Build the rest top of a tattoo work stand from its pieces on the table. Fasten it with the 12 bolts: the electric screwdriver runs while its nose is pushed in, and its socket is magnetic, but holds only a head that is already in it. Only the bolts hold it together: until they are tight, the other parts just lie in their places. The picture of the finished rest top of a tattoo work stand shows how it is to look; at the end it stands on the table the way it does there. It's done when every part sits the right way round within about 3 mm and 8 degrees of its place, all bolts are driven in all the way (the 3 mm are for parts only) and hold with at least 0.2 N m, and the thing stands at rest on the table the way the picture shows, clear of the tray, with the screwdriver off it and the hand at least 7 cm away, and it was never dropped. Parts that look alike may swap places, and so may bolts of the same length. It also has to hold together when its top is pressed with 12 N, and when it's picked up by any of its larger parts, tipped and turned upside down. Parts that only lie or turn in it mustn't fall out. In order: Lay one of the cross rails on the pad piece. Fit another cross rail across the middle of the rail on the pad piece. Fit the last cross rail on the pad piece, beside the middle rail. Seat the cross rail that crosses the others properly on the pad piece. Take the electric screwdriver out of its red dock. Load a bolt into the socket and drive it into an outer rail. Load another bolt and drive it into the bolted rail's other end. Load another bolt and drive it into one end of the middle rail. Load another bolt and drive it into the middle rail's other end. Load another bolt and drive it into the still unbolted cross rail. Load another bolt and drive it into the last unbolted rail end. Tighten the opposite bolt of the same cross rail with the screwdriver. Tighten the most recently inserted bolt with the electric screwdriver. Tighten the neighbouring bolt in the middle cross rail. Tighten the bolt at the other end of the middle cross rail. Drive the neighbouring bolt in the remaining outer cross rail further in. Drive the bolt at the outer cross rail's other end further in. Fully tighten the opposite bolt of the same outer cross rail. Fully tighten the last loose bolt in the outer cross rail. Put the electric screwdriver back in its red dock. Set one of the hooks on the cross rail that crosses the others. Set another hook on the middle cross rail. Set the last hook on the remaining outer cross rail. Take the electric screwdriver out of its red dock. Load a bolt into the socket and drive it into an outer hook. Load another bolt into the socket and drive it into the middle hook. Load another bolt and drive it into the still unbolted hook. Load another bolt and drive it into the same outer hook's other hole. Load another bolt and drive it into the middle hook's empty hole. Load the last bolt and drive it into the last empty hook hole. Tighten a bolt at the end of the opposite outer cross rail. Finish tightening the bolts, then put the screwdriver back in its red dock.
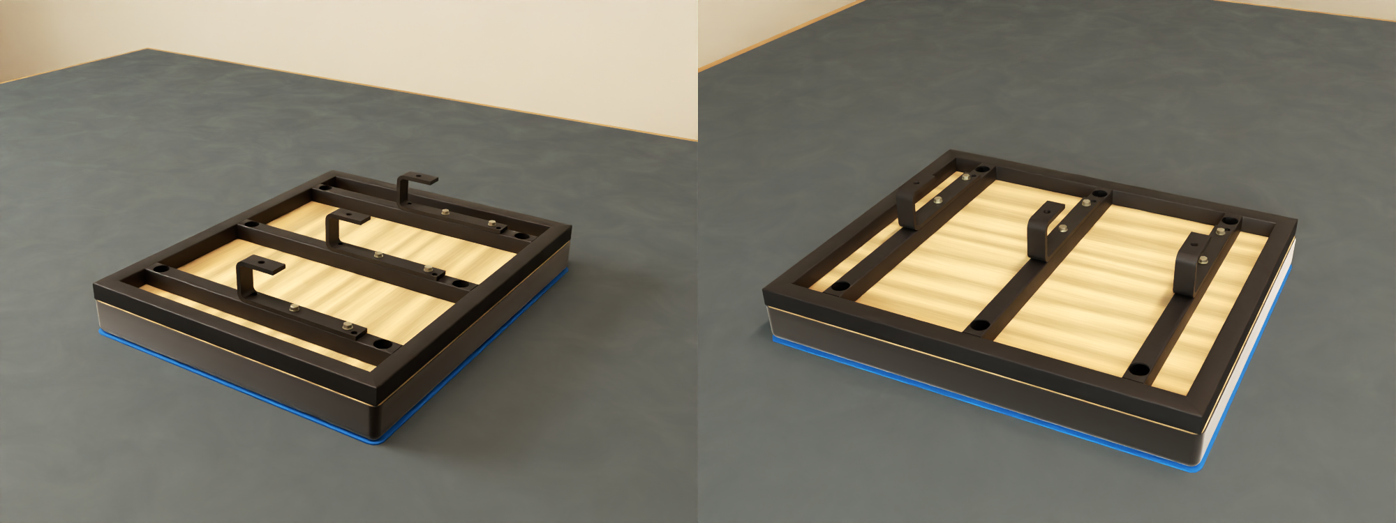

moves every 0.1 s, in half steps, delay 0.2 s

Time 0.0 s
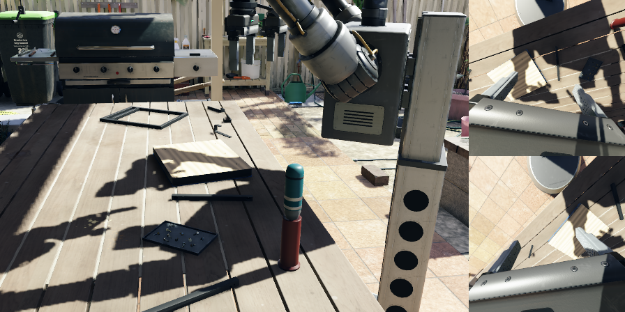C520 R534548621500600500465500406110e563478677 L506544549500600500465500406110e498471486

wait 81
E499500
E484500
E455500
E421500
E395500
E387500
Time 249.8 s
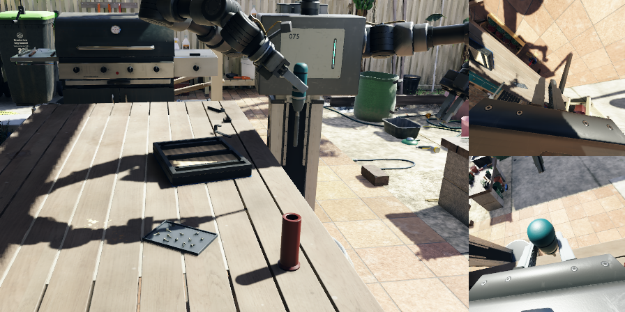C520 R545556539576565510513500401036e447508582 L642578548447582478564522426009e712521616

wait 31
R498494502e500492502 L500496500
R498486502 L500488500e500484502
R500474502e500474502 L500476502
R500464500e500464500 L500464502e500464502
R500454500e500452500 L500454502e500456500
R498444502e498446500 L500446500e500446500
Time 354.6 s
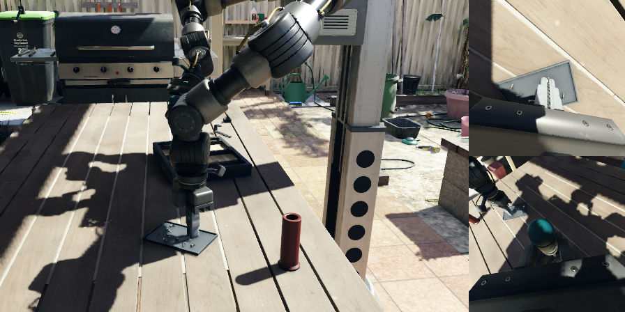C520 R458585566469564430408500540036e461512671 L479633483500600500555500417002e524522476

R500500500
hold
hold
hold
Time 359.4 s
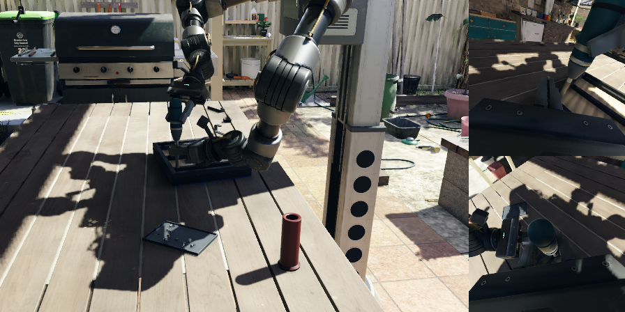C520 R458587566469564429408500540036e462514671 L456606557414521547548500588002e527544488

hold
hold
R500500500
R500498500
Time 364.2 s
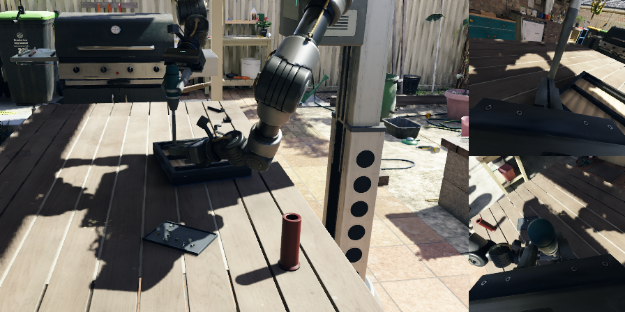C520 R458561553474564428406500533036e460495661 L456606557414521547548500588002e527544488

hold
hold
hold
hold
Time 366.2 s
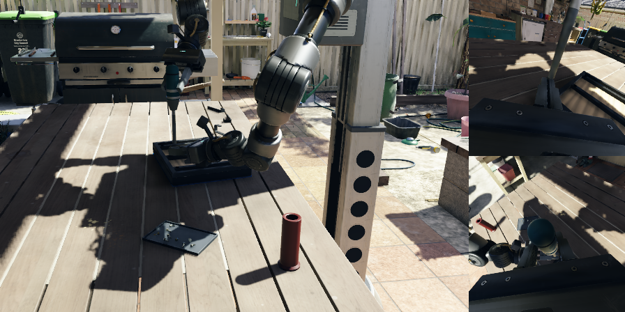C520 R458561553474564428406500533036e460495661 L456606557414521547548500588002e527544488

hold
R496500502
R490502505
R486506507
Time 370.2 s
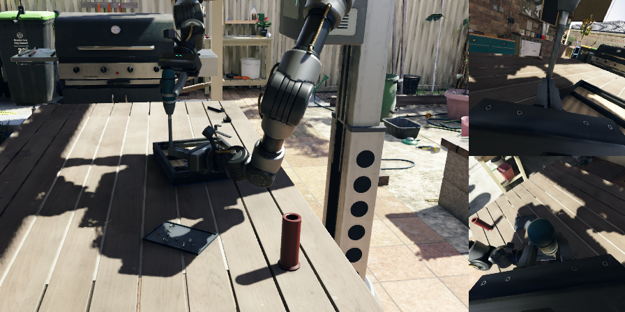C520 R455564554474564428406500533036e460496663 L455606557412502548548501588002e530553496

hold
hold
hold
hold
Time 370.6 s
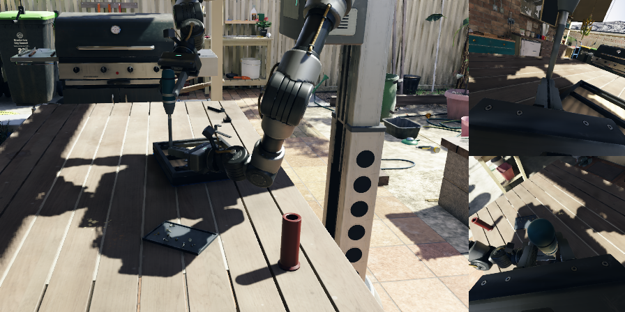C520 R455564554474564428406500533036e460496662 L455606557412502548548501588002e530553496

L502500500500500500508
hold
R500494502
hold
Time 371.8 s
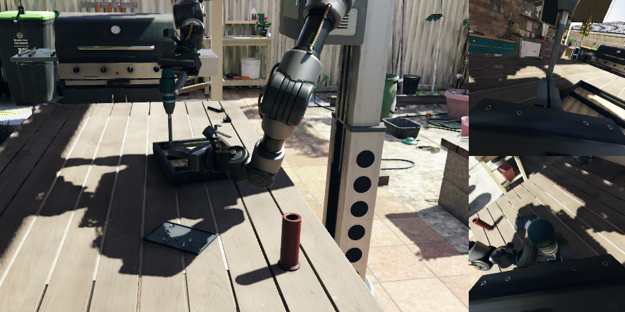C520 R455564554475564428406500533036e460496663 L455606557412501548548501588002e531553496

hold
hold
R502498500
R502500500 L500502500500500498515
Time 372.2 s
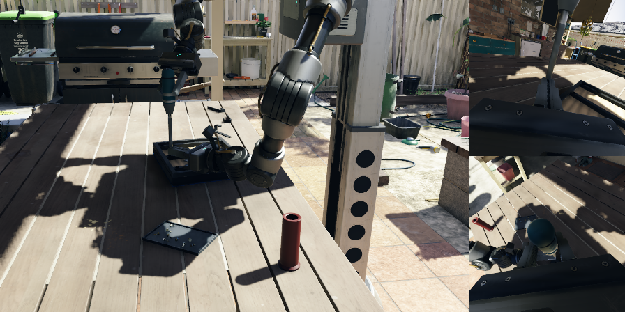C520 R455564554475564428406500533036e460496663 L455606557412501548548501588002e531553496

L500502500500500498511
hold
hold
hold
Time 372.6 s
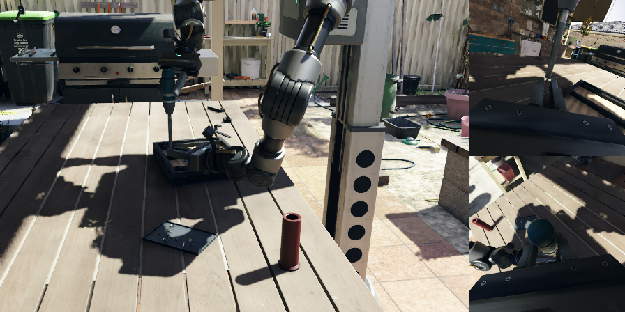C520 R455564554474564428406500533036e460496662 L455606557412502548548500588016e531553496

L506500498
L514500493
R500494502 L525502482504500494500
R500490504 L530502472507500485500e510480469
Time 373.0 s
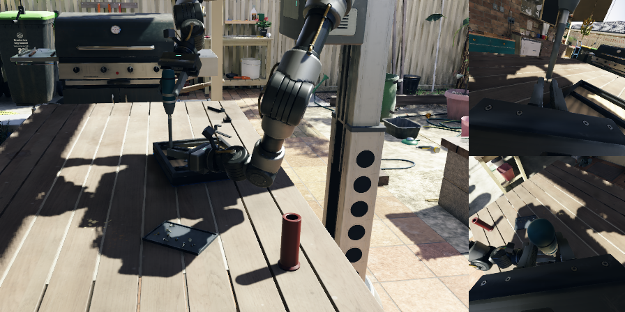C520 R455564554474564428406500533036e460496663 L456606557412502548548500588013e531553495

R499488514 L531506456516496471500
R496490528 L526510442525494456500
R492492553 L521516430534488440500
R489496573 L515520427537484429500
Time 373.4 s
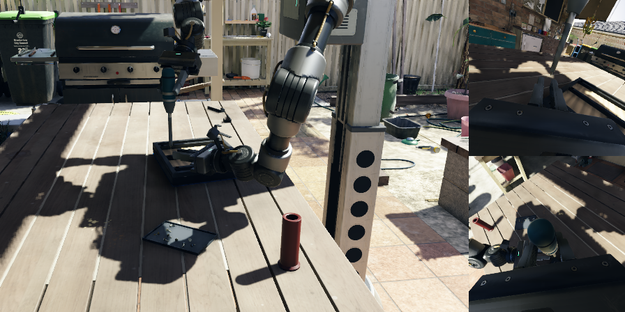C520 R455563555474564428406500533036e459495663 L461607552412508547546491588013e533549490

R484502593 L513522425539478425500e507412433
R481508602 L513520423537474425500
R481514602e501502598 L515520421535466425500
R482516595 L516520419533460426500
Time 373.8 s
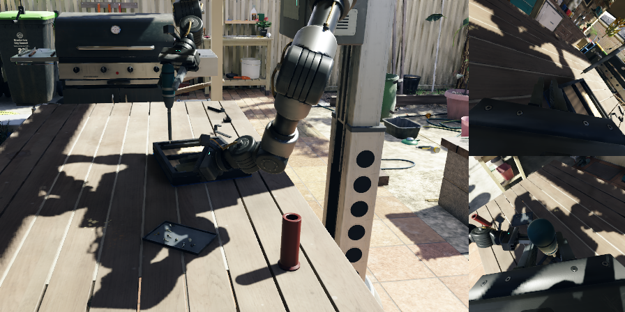C520 R452563570474564428406500533036e458495682 L465612536419539543519449584013e536531474

R489524577 L518520419529456428500
R492536559 L516518419527452430500
R496548534 L516518419521446432500
R495554518 L516518417517440433500
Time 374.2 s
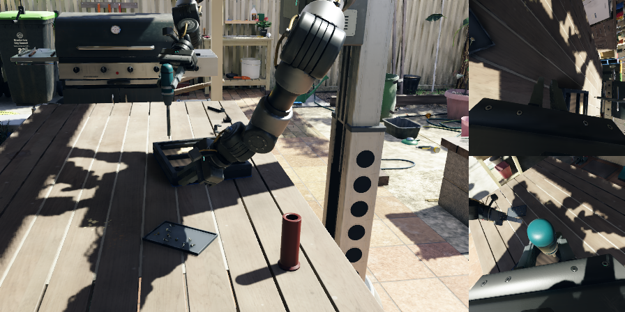C520 R449567588474564428406500533036e459497697 L468615520434567534468434568013e539517467

R500552506 L516518417514436435500e472462500
R500544502 L518516417510434437500
R502528500 L518514417504432442500
R500518502 L519514419498430444500
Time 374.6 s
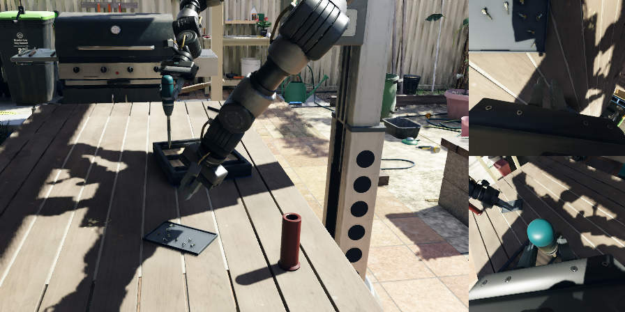C520 R449577591475564428406500533036e461505699 L471619503458588521420453537013e535509466

L519514423495432450500
L515516429491434455500
L514518443490446465500
L509518459490460475500
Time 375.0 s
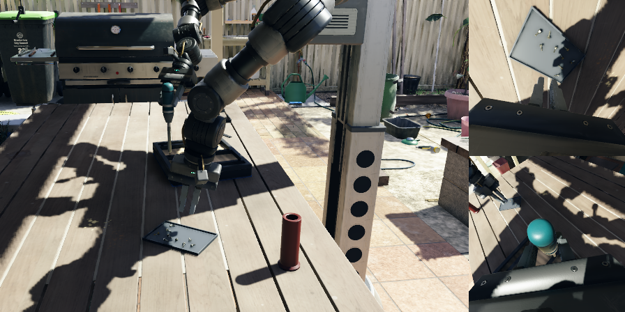C520 R449581591474564428406500533036e461507698 L475621487485599507401485494013e526509470

L506516478493478484500
L503514492
L500508498500498498500
L500504500
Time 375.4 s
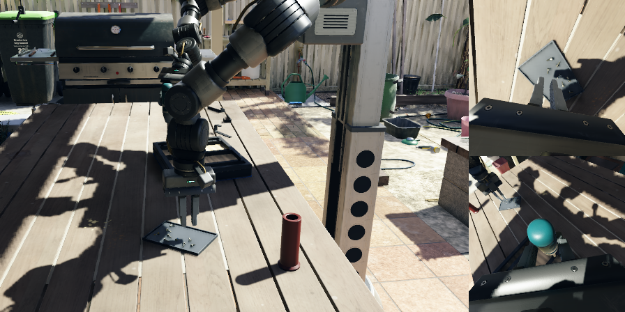C520 R449581591474564428406500533036e461507698 L477625480500600500404500471013e520512474

hold
hold
hold
hold
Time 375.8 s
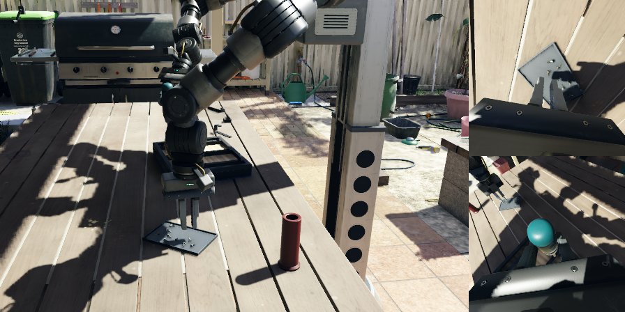C520 R449581591474564428406500533036e461507698 L477626480500600500405500470013e520512474

hold
hold
hold
hold
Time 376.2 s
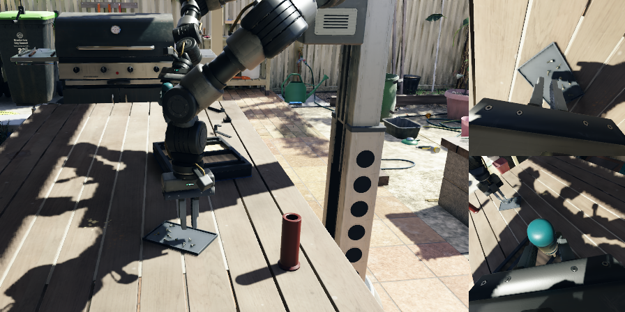C520 R449581591474564428406500533036e461507698 L477626480500600500404500470013e520512474

hold
hold
hold
hold
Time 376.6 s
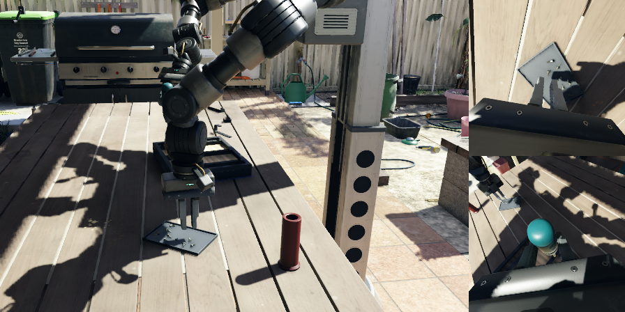C520 R449581591474564428406500533036e461507698 L477626480500600500404500470013e520512474

hold
hold
hold
hold
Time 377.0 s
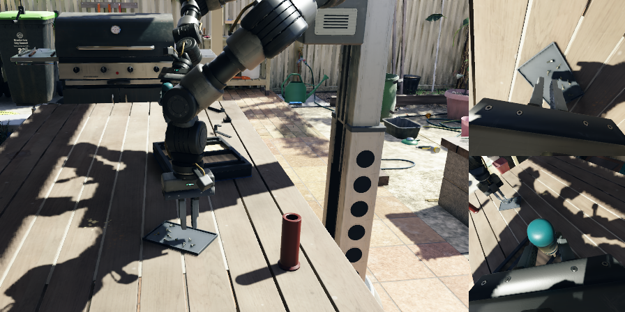C520 R449581591474564428406500533036e461507698 L477626480500600500404500470013e520512474

hold
hold
hold
hold
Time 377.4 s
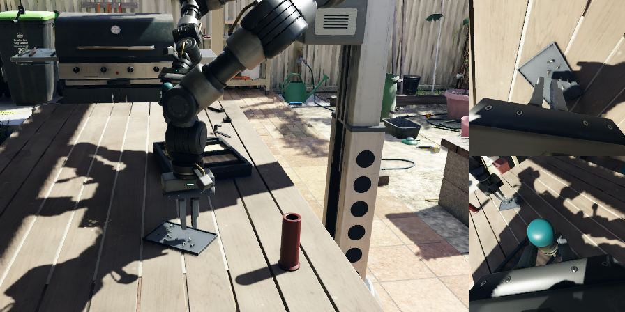C520 R449581591474564428406500533036e461507698 L477626480500600500404500470013e520512474

hold
hold
hold
hold
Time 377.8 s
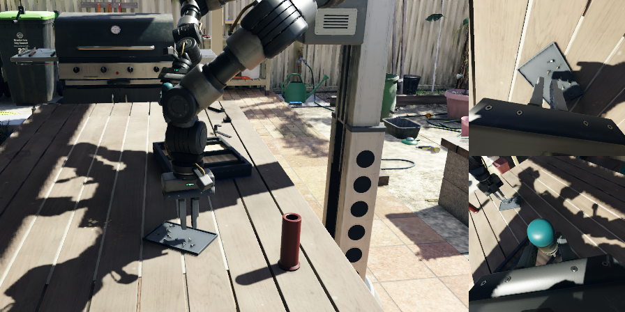C520 R449581591474564428406500533036e461507698 L477626480500600500404500470013e520512474

hold
hold
hold
hold
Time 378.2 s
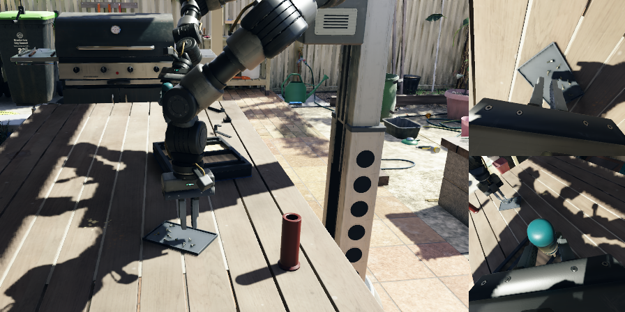C520 R449581591474564428406500533036e461507698 L477626480500600500404500470013e520512474

hold
hold
hold
hold
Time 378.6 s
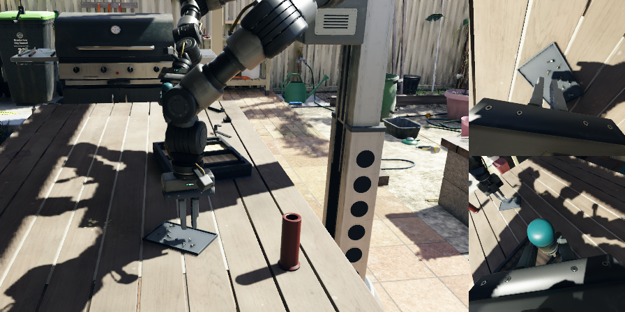C520 R449581591474564428406500533036e461507698 L477626480500600500404500470013e520512474

hold
hold
hold
hold
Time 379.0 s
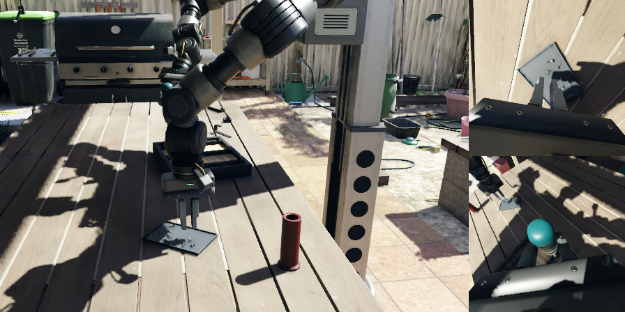C520 R449581591474564428406500533036e461507698 L477626480500600500404500470013e520512474

hold
hold
hold
hold
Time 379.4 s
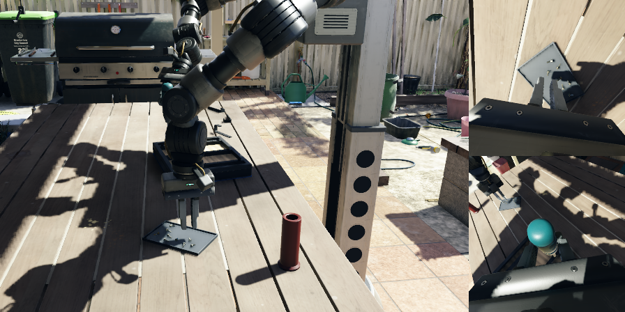C520 R449581591474564428406500533036e461507698 L477626480500600500404500470013e520512474

hold
hold
hold
hold
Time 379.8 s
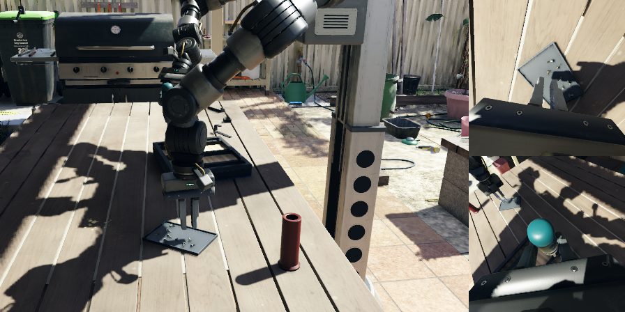C520 R449581591474564428406500533036e461507698 L477626480500600500404500470013e520512474

hold
R502500500 L502500500
R502504500 L502508500e492500503
R500510500 L502516500
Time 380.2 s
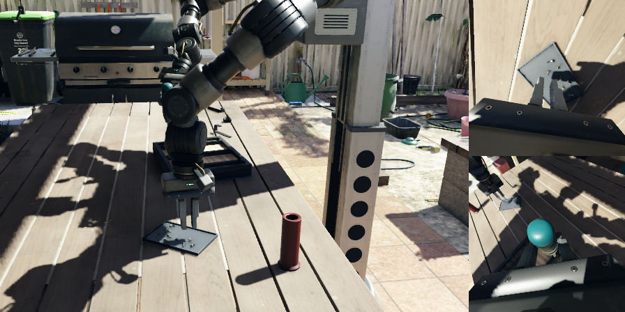C520 R449581591474564428406500533036e461507698 L477626480500600500404500470013e520512474

R500512500 L500526500
R500510500 L498530500
R502508500e500502494 L500528502
R502508500 L500518500498500500500
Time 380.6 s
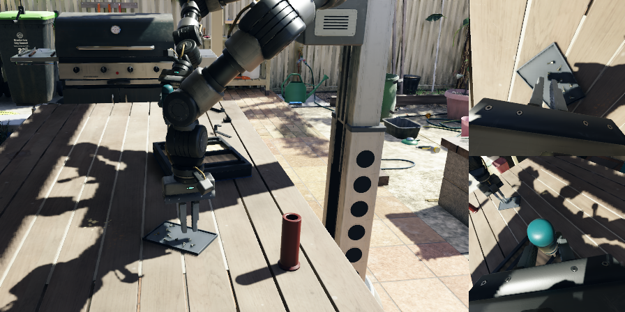C520 R449582591474564428406500533036e461509698 L477628480500600500404500470013e519513475

R502506500 L502512500
R502506500 L502508500
hold
hold
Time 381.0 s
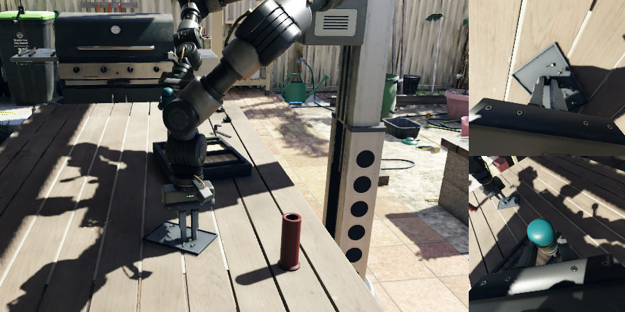C520 R449585591474564428406500533036e461510697 L477633480500600500404500470013e517517477

R500502500 L500504500500500500497
hold
hold
L500504500500500500497
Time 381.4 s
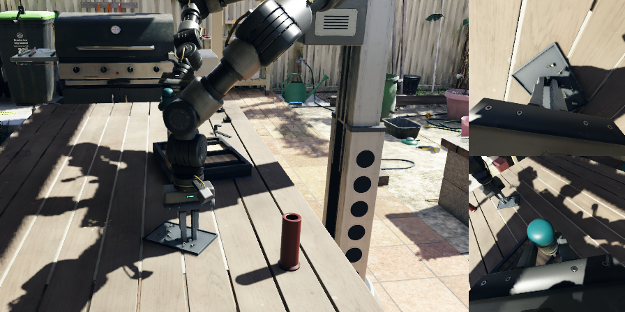C520 R449585591474564428406500533036e461510697 L477633480500600500404500470013e517517477

hold
L500504500500500500497
hold
hold
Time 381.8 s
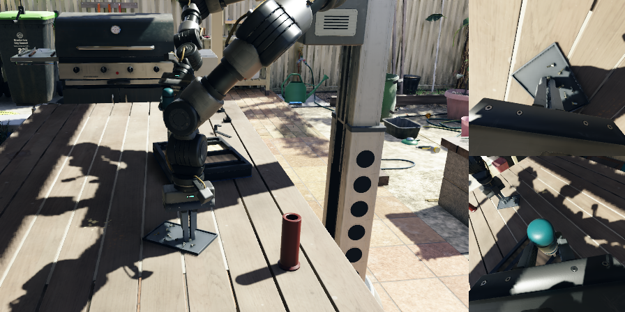C520 R449585591474564428406500533036e461510697 L477633480500600500404500470002e517517477

hold
hold
L500502500500500500508
hold
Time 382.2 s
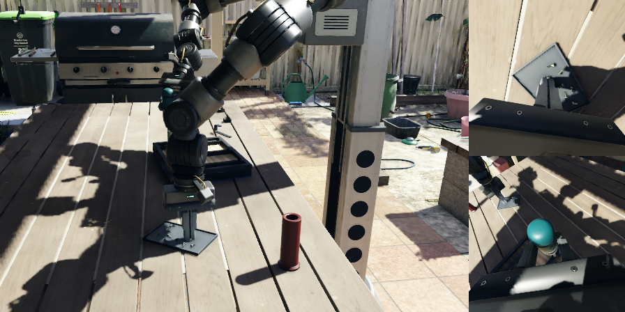C520 R449585591474564427406500533036e461510697 L477633480500600500405500470001e517517477

hold
hold
hold
hold
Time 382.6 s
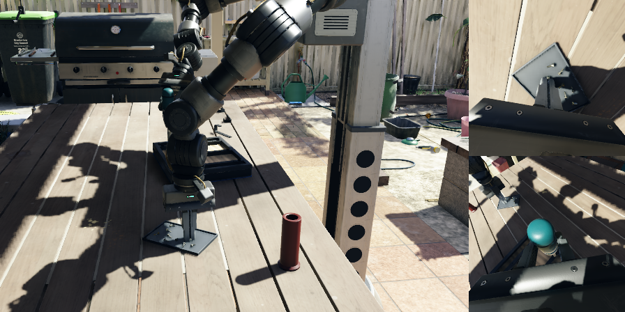C520 R449585591474564428406500533036e461510697 L477633480500600500405500470002e518517477

hold
hold
hold
hold
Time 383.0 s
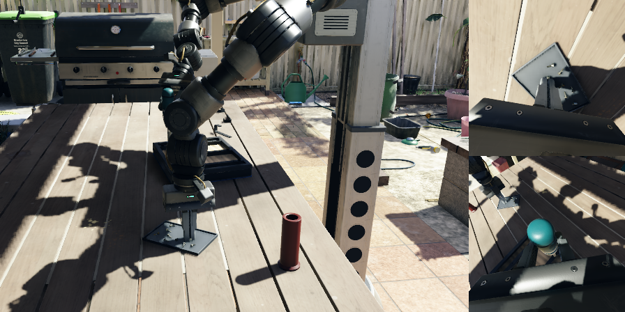C520 R449585591474564427406500533036e461510697 L477633480500600500405500470002e518517477

hold
hold
hold
hold
